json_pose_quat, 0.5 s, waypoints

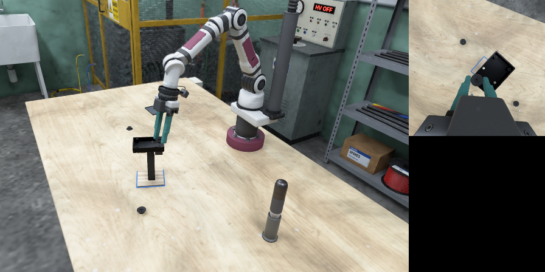R 458 85 189, 24 7 -97, 26 -97 -1, 29. Camera 830 913 728, -48 -72 -50, -85 52 6
{"arm": {"position": [0.458, 0.085, 0.189], "rotation": [0.020, -0.984, -0.128, -0.124], "gripper": 0.029}}

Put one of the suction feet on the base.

{"arm": {"position": [0.458, 0.085, 0.176], "gripper": 0.026}}
